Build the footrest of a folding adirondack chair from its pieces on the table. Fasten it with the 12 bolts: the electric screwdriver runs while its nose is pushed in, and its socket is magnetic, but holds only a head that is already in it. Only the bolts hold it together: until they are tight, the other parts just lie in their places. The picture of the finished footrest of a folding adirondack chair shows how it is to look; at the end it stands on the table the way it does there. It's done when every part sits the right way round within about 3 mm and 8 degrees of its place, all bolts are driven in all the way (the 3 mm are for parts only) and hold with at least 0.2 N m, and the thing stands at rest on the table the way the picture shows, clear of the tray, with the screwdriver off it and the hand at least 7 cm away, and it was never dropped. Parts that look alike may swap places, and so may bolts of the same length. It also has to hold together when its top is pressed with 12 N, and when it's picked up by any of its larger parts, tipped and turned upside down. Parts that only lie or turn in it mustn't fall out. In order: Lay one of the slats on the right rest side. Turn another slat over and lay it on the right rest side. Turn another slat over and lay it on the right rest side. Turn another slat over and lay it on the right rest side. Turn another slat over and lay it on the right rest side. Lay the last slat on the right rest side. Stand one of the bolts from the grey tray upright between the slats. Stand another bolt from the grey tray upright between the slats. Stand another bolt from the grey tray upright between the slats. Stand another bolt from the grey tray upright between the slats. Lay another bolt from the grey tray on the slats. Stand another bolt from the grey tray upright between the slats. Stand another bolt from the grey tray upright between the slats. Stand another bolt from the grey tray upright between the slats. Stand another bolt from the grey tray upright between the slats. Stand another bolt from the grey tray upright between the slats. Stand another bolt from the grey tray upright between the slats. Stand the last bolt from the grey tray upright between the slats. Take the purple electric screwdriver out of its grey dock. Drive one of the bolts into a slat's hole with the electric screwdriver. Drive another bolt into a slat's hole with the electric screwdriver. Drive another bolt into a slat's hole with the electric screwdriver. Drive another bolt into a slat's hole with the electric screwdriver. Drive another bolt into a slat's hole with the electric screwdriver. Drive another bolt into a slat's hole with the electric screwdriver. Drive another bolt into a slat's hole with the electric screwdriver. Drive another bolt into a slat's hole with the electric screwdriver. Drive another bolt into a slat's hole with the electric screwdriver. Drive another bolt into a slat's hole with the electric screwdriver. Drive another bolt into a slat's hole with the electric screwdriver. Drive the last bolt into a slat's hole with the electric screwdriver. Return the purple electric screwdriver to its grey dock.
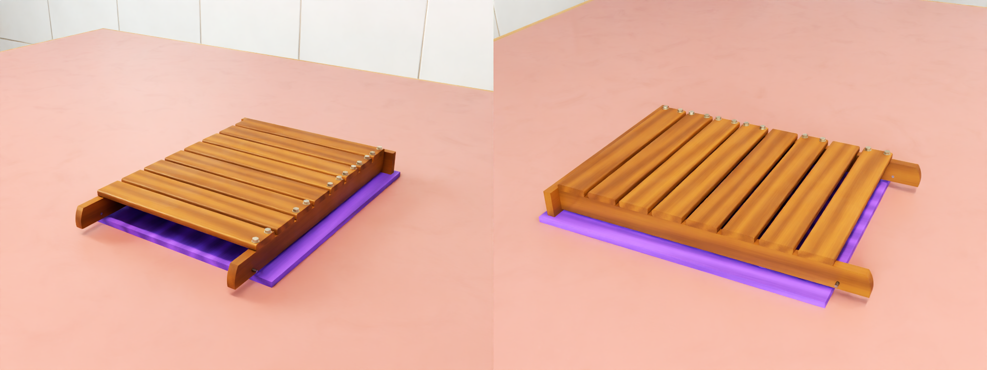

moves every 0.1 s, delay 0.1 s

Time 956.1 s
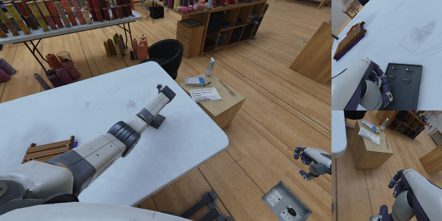C549 R628640296500600500521500598027t516518607i516576607m506544575r490540566l479539559e619601191 L472670375497600499597503523000t518459605i519445607m507455562r490457556l478458551e462609308 E512549

Lt501496498
hold
hold
hold
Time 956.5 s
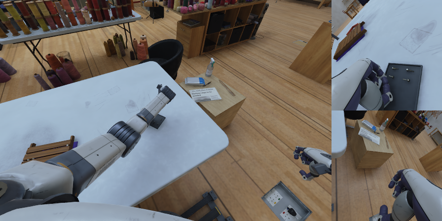C549 R628640296500600500521500598027t516518607i516576607m506544575r490540566l479539559e619601191 L472670375497600499597503523000t518459605i519446607m507455562r490457556l478458551e462609308 E512549

hold
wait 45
L500497500500501500500
L500492501500504500500
L500490501500509500500
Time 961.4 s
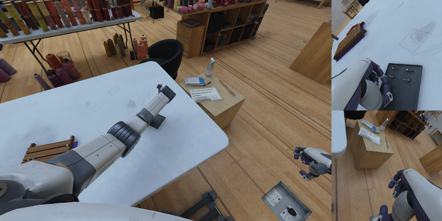C549 R628640296500600500521500598027t516518607i516576607m506544575r490540566l479539559e619601191 L472669375497600499598503522000t518459605i519446607m507455562r490457556l478458551e462610308 E512549

L499491500500515500500
L499492499500519500500
L499492500500520500500
L500493500500520500500
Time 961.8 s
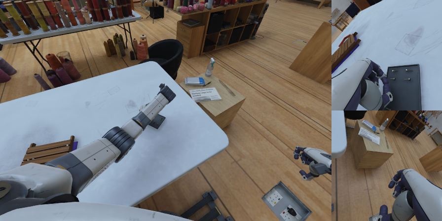C549 R628640296500600500521500598027t516518607i516576607m506544575r490540566l479539559e619601191 L472665375497600500600503501000t518459605i519446607m507455562r490457556l478458551e456614305 E512549

L500494500500520500500
L499494499500520500500
L497494498500519500500e475506494
L488495494499517501500
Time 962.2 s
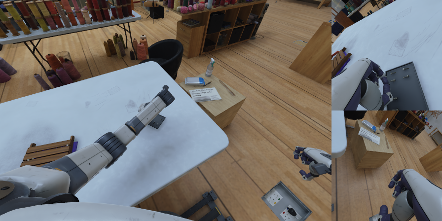C549 R628641296500600500521500598027t516518607i516576607m506544575r490540566l479539559e619601191 L472663375497600501596503471000t518459605i519446607m507455562r490457556l478458551e446618301 E512549

L476496488498514502500
L464497481497512502500
L456497476497511503500
L451498474496510503500
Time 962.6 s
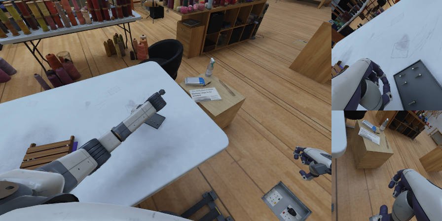C549 R628641296500600500521500598027t516518607i516576607m506544575r490540566l479539559e619601191 L459661368494600499589505454000t518459605i519446607m507455562r490457556l478458551e429622295 E512549

L450499473496510503500e445499476
L450500473496510504500
L451500472496510504500
L451500472496510504500
